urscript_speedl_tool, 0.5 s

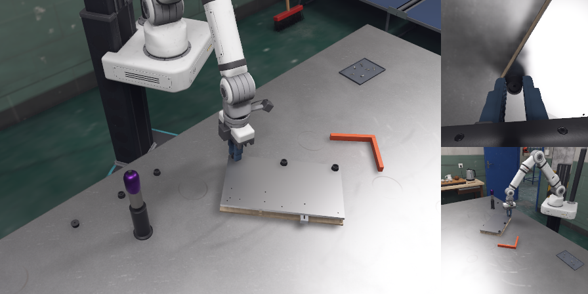R 44 839 818, 0 100 0, 46 0 -89, 19. Base. Camera 1651, 0 71 71, 100 0 0

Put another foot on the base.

speedl(in_tool([-0.004, 0.001, 0.010, 0.00, 0.00, 0.00]), a=5)
rq_move(180)
set_base([0.000, 0.000, 0.000])
